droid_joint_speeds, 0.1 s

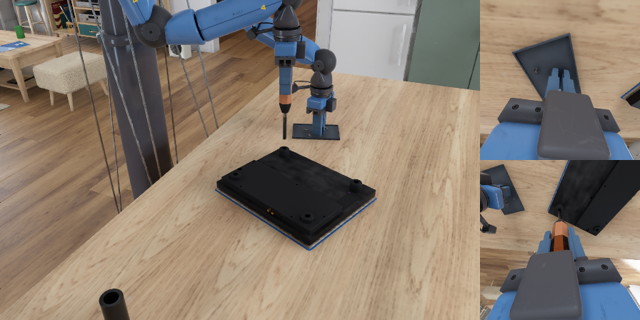R joints -35 12 96 0 -107 10, 426 31 234, 0 1 -100, 43 -90 -1, 31. L joints 4 5 65 -1 -69 -4, 431 241 15, 1 0 -100, 1 -100 0, 9. Torso joints 840. Base. Camera 923 -855 638, -51 69 -52, 82 58 -4

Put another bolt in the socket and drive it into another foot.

[0.00, -0.01, 0.02, 0.00, 0.00, 0.00, 1.00, -0.01, -0.01, 0.02, 0.00, -0.01, 0.01, 1.00, 0.000, 0.000, 0.000, 0.00]
